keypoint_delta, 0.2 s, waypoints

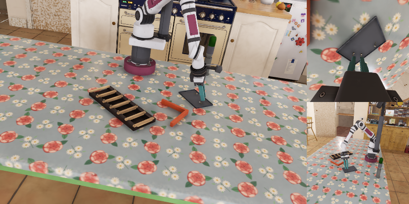R 300 607 1107, 34 92 20, 25 -30 92, 13. Camera 644, 6 51 86, 99 -12 0

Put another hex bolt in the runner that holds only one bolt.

R483509502536485502531483503
